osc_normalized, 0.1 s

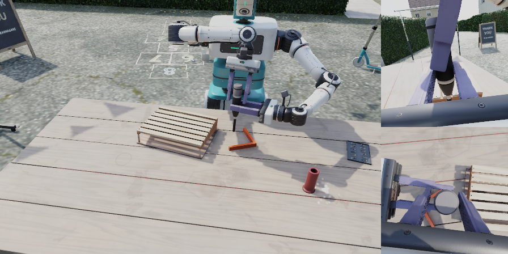R 493 -2 254, 33 -9 -94, -26 -97 0, 56. L 488 -8 223, -26 -97 -4, -97 26 0, 36. Base. Camera 1634 -20 875, -82 -13 -56, -15 99 0

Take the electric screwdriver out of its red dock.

[0.002, 0.000, 0.002, 0.000, 0.000, 0.000, 0.12, 0.000, 0.000, 0.000, 0.000, 0.000, 0.000, 0.69, 0.000, 0.000, 0.000]
